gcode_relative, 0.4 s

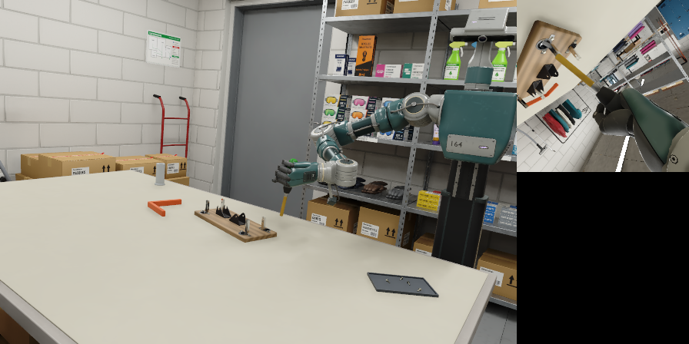R 456 -468 206, 2 -100 9, 97 0 -25, 0, tips 35 64 102, 20 38 67, 6 37 67, -9 33 63, -22 31 60. Base. Camera 1482 225 420, -79 -58 -18, -60 79 9

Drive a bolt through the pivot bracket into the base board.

G91 G1 X11.7 Y88.8 Z-6.6 A3.2 B-0.9 C5.3 S0.4
M100 (middle) -0.4 1.0 -0.1
M100 (ring) 1.1 0.8 0.7
M100 (little) 0.9 0.8 -0.2
